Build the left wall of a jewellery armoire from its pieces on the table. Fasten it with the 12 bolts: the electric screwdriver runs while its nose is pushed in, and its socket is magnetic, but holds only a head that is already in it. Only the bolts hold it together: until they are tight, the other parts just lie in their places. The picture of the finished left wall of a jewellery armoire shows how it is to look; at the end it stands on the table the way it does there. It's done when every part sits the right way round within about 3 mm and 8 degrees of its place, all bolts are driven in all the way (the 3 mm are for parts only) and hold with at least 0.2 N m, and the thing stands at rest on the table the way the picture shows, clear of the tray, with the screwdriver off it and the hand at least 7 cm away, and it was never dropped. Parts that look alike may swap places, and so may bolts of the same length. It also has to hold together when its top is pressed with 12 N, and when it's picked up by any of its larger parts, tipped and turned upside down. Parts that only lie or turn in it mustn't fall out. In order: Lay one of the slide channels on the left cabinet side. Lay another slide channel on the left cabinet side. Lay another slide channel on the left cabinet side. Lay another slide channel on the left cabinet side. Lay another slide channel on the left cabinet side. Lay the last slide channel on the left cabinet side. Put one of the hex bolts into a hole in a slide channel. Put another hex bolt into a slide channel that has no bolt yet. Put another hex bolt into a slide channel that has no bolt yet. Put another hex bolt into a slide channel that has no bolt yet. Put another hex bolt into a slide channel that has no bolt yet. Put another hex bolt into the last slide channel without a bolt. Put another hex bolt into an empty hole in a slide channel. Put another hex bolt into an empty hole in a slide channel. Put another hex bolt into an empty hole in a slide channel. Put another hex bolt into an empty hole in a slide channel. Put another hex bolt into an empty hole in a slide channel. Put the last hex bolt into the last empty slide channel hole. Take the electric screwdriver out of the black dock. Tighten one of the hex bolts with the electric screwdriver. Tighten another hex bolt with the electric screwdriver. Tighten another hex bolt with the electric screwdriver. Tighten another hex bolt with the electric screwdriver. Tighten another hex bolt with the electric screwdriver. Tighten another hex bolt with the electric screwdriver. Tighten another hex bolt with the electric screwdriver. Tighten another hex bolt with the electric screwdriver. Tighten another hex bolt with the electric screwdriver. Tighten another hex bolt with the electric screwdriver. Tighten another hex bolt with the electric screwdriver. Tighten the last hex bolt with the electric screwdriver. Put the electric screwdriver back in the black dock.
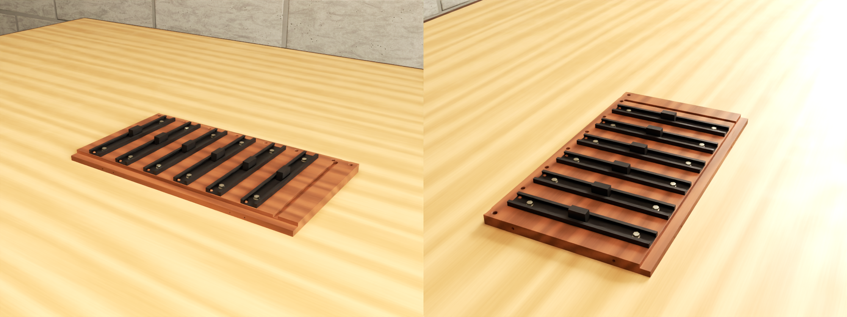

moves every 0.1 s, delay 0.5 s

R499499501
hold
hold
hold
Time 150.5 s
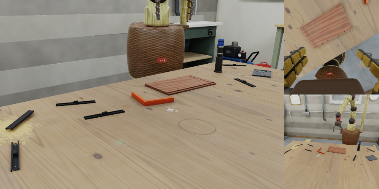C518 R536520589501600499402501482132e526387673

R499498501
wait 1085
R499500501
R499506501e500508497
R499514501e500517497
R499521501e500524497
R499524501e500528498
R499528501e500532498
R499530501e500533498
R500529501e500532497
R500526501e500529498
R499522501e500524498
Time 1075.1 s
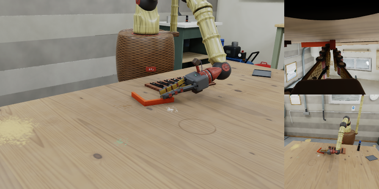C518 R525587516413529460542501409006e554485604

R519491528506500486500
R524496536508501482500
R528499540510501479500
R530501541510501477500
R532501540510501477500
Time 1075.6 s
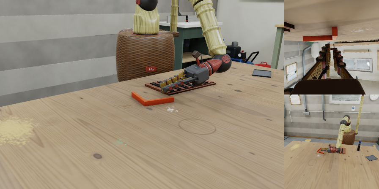C518 R527580519414534461541500409006e554473607

R534502541511501477500
R535501541511501477500
R534499540511501477500
R533499541511500476500
R533499542511500476500
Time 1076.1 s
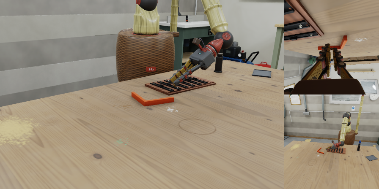C518 R541579539432566468542500409006e553449619

R532499542511501477500
R532499541511501477500
R529502535510500479500
R523505527508500483500
R515508518506500488500
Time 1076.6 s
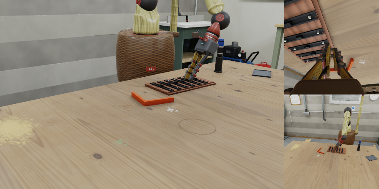C518 R560579561464592483542499409006e547432630

R508510510503500493500
R502509506502500497500
R500506503
R499502502
R499500501500500499500
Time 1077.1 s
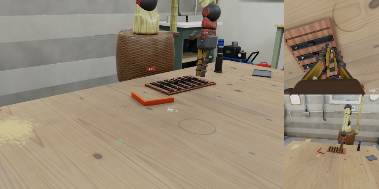C518 R574581579497600498541499409006e543426633

hold
hold
R499498501
hold
hold
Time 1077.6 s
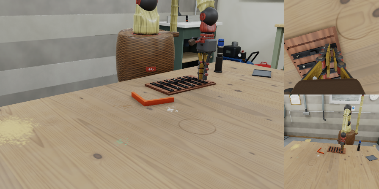C518 R576584581501600500541500409006e544428632

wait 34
R499499501
R499501501
R499503500
R499503500
R499502500
hold
R499499501
R498499501
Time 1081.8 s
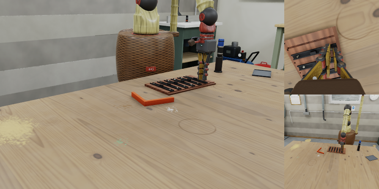C518 R576585581501600500541500409006e544429631

hold
R499499501
hold
R500499501
hold
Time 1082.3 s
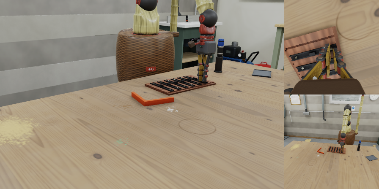C518 R576587581501600500541500409006e544429631

R500499500
R499498500
R498499500
R498499501
hold
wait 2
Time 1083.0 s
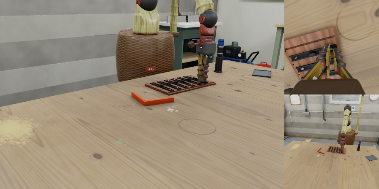C518 R576587581501600500541500409006e544430631

R499499501
hold
R499499501
hold
hold
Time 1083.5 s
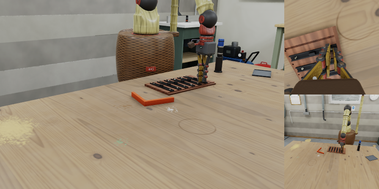C518 R576587581501600500541500409006e544430631

hold
hold
hold
hold
hold
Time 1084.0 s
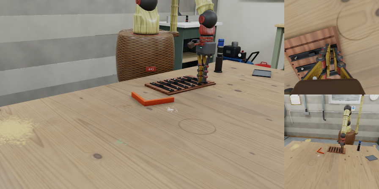C518 R576587581501600500541500409006e544430631

hold
hold
hold
hold
hold
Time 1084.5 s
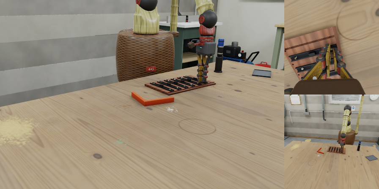C518 R576587581501600500541500409006e544430631

hold
hold
hold
hold
hold
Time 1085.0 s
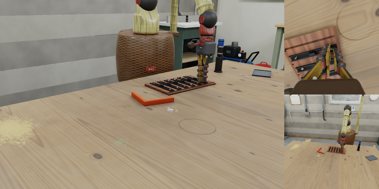C518 R576587581501600500541500409006e544430631

hold
hold
hold
hold
hold
hold
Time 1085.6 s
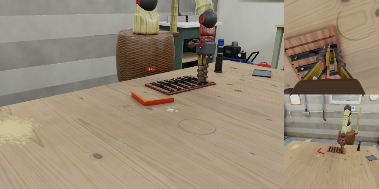C518 R576587581501600500541500409006e544430631

hold
hold
hold
hold
hold
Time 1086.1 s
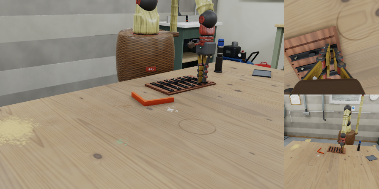C518 R576587581501600500541500409006e544430631

hold
hold
hold
hold
hold
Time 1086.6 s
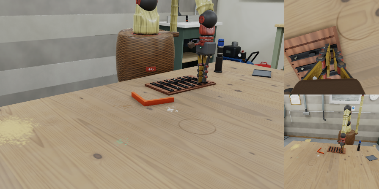C518 R576587581501600500541500409006e544430631

hold
hold
hold
hold
hold
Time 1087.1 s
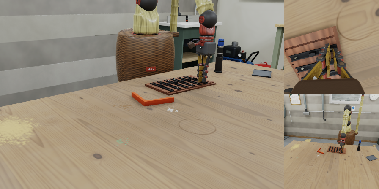C518 R576587581501600500541500409006e544430631

hold
hold
hold
hold
hold
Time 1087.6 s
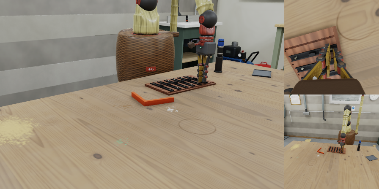C518 R576587581501600500541500409006e544430631

hold
hold
hold
hold
hold
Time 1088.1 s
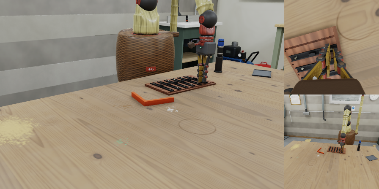C518 R576587581501600500541500409006e544430631

hold
R499499500500500500503
hold
hold
hold
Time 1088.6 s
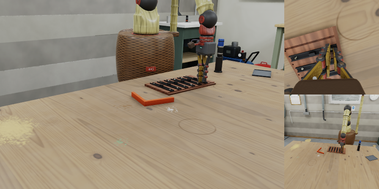C518 R576587581501600500541500409006e544430631

R499499501
hold
hold
R499497501
R499493501
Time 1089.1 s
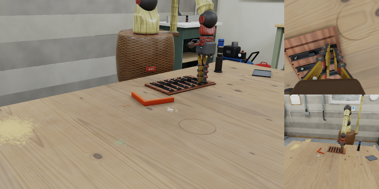C518 R576587580501600500541500409009e544430630

R499486501
R500479502500500500540
R501471506500500500540
R504466512500500500540
R508461517500500500540
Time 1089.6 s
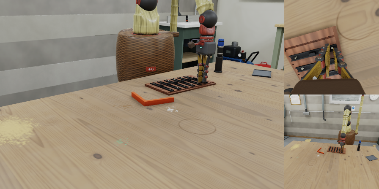C518 R576587581501600500541500409009e544429631

R511459522500500500540
R513459524500499500540
R513461526
R512462527
R512464528
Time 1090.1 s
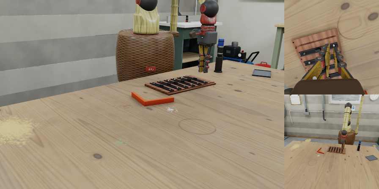C518 R578572585501600500541500409012e541419640

R512465529501499500500
R513467530
R514469532
R516473535501499500500
R519478538
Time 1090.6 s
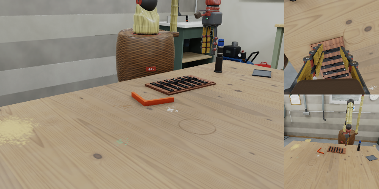C518 R585552599501600499542499409053e536407657

R520485541
R521492541501499499500
R522497541
R522499542502499500500
R521499542
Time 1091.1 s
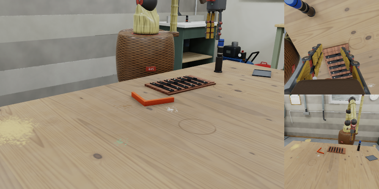C518 R593537617501600499543499410052e532400671

R520499541501499499500
R517501537
R513503527501499499500
R509504517501499500500
R504504509
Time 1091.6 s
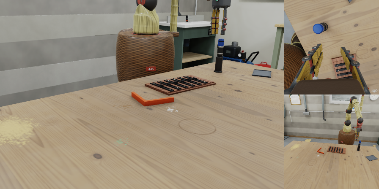C518 R605535639501600500545500411052e533399679

R501503504
hold
hold
hold
hold
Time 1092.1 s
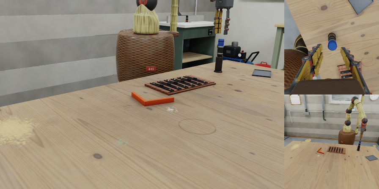C518 R611537651501600500546500411052e536400682

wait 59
R499499501
R499501500
R499505499500500500490
R499511498
R499516498
R498521498
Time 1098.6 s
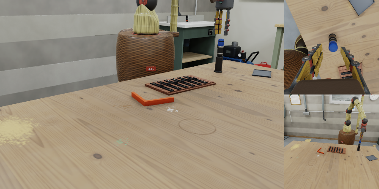C518 R611538652501600501546500411052e537400682

R498524499
R499525500
R500522501
R500518501
R500512501
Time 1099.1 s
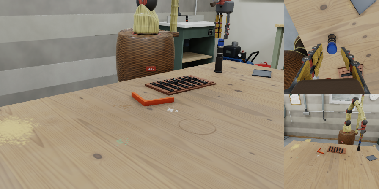C518 R611545650501600501546501411045e541403679

R498507501
R498503501
hold
hold
hold
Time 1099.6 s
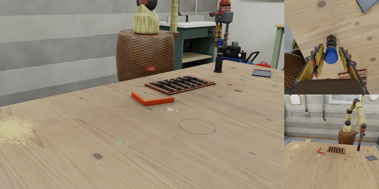C518 R612557650501600501546501411042e548408676

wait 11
R499498501500500500460
R499498501500500500460
R499499501500500499460
hold
R499498501500500500466
R499498501
hold
hold
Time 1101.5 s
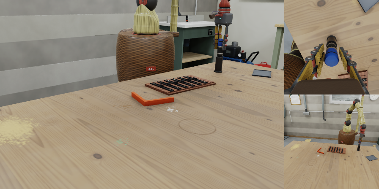C518 R612558650501600501546500411039e549408676

hold
hold
hold
R498497501
R498495501
R498488501
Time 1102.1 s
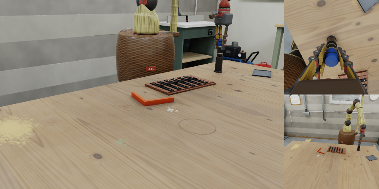C518 R612558650501600501546500411031e549408676

R499480501
R499470501
R499462501
R499458500500501500500
R497458498500503500500
R492465492500507500500
R484474486500513500500
R476486478500519500500
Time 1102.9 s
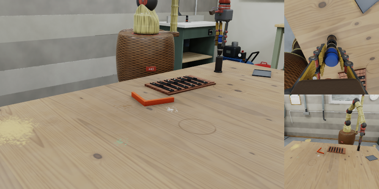C518 R611549651501600501546500411031e542403679

R471493471500523500500
R468497469500525501500
R468497469499526501500
R467497470499526501500
R466499470499526501500
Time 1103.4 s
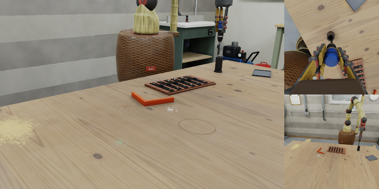C518 R607532646502600501533501406031e530398682

R465503469499526501500
R465507468499526501500
R466511468499527501500
R466515467499527501500
R468519468498525500500
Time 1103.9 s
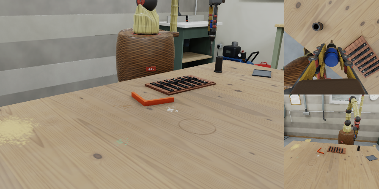C518 R590532629502600501487502401031e524397679

R471521471498524500500
R475521476499521501500
R480521481499516501500
R486519488499510501500
R492515495499505500500
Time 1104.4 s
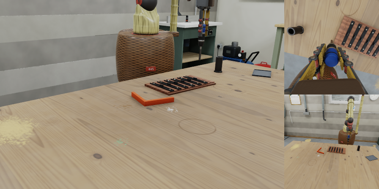C518 R572538611502600501442502419031e523399671

R497510499
R498506501
hold
hold
hold
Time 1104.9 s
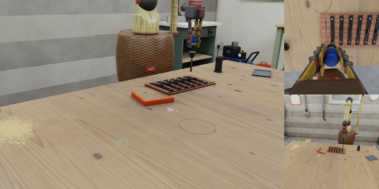C518 R562550600501600500420501439031e525404661

R499498501
hold
hold
hold
hold
hold
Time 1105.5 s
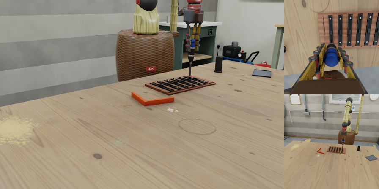C518 R561553600502600499420501440031e526404660

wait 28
R498498501
R497498502
R496498503
R495498504
R494499505
R494499506
R495498505
R495497504
R495498504
R495498504
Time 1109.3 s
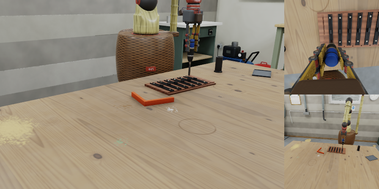C518 R560553601502600499420501440031e525404661

R495498504
R495498504
R495499504
R496500503
R498500502
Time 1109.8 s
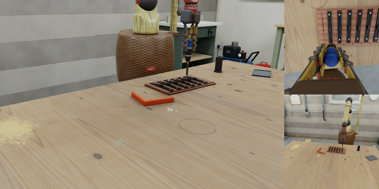C518 R558554603502600499420501440031e524403662

R499500501
R499500501
R498500501
hold
R499499501
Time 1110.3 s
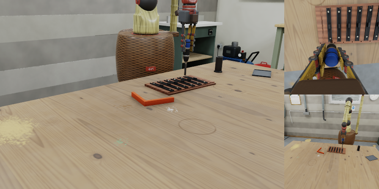C518 R556554605502600499420501440031e523403663

R499499501
R499500501
hold
R499500501
R499498501
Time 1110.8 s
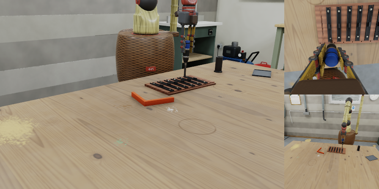C518 R556555605502600499420501440031e523404662

hold
hold
hold
hold
hold
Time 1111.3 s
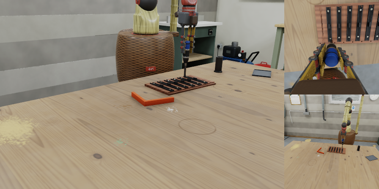C518 R556556605502600499420501440031e524404662

hold
R499497500
R498495500
R499494499
R501494499
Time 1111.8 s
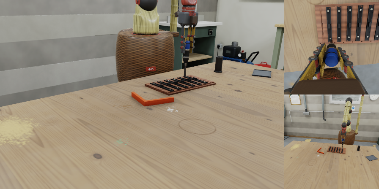C518 R556556605502600499420501440031e524404662

R501497499
R501500499
R501501500499500499500
R501499501
R501498501
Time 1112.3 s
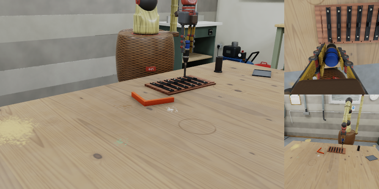C518 R556555604502600499420501440031e523404662

R502498501
R503498501
R503499501
R502499501
R501498501
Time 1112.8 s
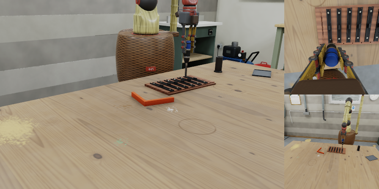C518 R557555604502600498420500440031e524404662

R500498501
R499499501
R498499501
hold
hold
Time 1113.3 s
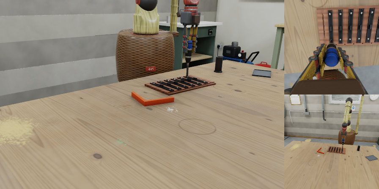C518 R559555604502600498420501440031e525404662

R498500501
R498501501
R499502501
hold
hold
